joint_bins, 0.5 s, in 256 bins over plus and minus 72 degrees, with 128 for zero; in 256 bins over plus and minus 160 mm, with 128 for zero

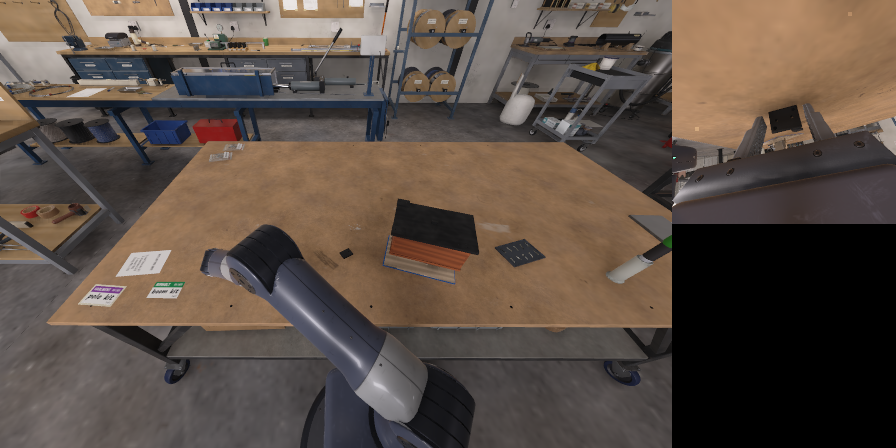R joints -56 68 57 -38 86 136, 449 339 21, 28 -67 -68, 92 39 0, 56. Torso joints 430. Base. Head 0 45. Camera 22 155 697, 70 0 -71, 0 -100 0

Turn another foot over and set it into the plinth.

132 120 136 135 117 124 129 128 128 128 128 128 128
